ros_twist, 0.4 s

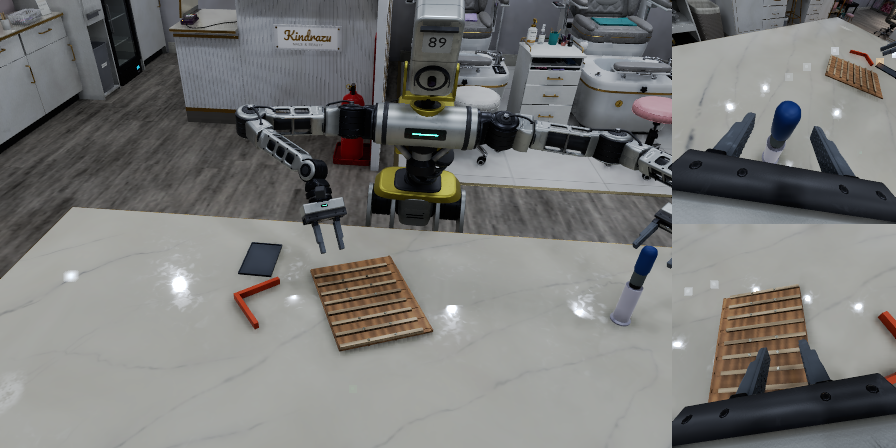R 441 -220 140, 60 33 -72, 49 -87 0, 40. L 439 546 209, 52 -67 -53, -78 -62 0, 75. Base. Camera 1492 -57 940, -82 -12 -57, -15 99 0

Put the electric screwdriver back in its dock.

right_twist: {linear: {x: 0.000, y: 0.000, z: 0.000}, angular: {x: 0.00, y: 0.00, z: 0.00}}
right_gripper: {position: 0.040}
left_twist: {linear: {x: -0.061, y: 0.071, z: 0.060}, angular: {x: 0.00, y: 0.00, z: 0.00}}
left_gripper: {position: 0.075}
cmd_vel: {linear: {x: 0.000, y: 0.000}, angular: {z: 0.000}}
